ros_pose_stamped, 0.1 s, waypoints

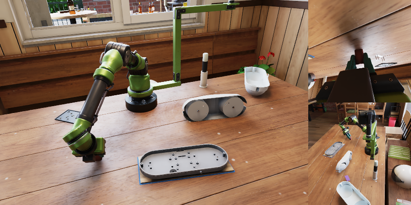R 345 -254 32, -57 14 -81, -23 -97 0, 25. Camera 967 -203 556, -84 24 -49, 30 95 -5
pose: {position: {x: 0.3445, y: -0.2535, z: 0.0324}, orientation: {x: -0.944, y: 0.109, z: 0.308, w: 0.037}}
gripper: {position: 0.0253}

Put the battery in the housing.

pose: {position: {x: 0.3445, y: -0.2521, z: 0.0504}, orientation: {x: -0.945, y: 0.105, z: 0.308, w: 0.036}}
gripper: {position: 0.0206}
